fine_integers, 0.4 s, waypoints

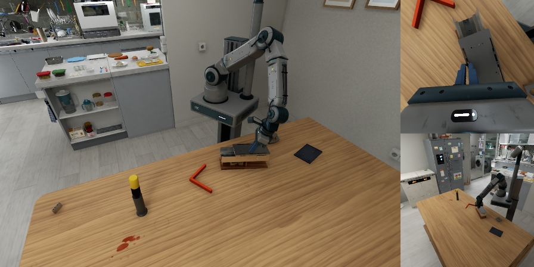R 298 399 137, 15 -33 -93, -90 -44 1, 6. Base. Camera 1062 707 811, -62 -52 -59, -63 77 -2
29819,39879,13743,24657,-15261,4502,606,0,0,0

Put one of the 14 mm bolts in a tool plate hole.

29786,39828,13216,24698,-15256,4508,0,10,2,2
